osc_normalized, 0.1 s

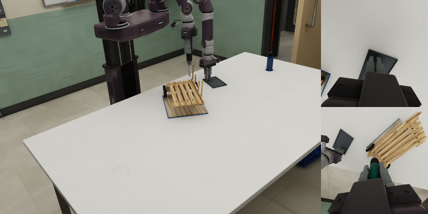R 376 17 277, 2 1 -100, 23 -97 -1, 31. L 356 253 26, 0 0 -100, 41 91 0, 8. Base. Camera 1249 -1344 794, -56 69 -47, 80 60 -8

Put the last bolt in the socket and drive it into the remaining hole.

[0.000, 0.000, 0.000, 0.000, 0.000, 0.000, 0.56, 0.000, 0.000, -0.014, 0.000, 0.000, 0.000, 0.81, 0.000, 0.000, 0.000]
